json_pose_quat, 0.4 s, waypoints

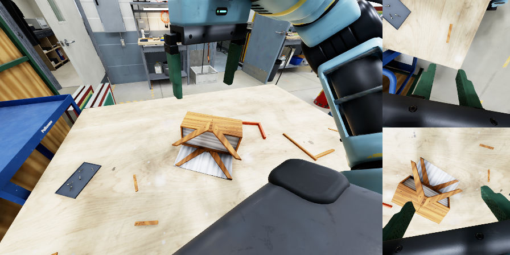R 389 -187 440, 0 0 -100, 0 100 0, 110. L 431 363 300, 0 0 -100, -99 16 0, 34. Base. Head -30 42. Camera 190 -41 547, 64 -37 -67, -50 -87 0
{"right": {"position": [0.389, -0.187, 0.440], "rotation": [0.000, -0.002, -1.000, 0.002], "gripper": 0.110}, "left": {"position": [0.431, 0.363, 0.300], "rotation": [0.001, -0.648, 0.762, 0.002], "gripper": 0.034}, "base": [0.000, 0.000, 0.000], "head": [-0.519, 0.739]}

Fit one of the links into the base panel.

{"left": {"position": [0.425, 0.338, 0.214], "rotation": [0.001, -0.650, 0.760, 0.002], "gripper": 0.022}}
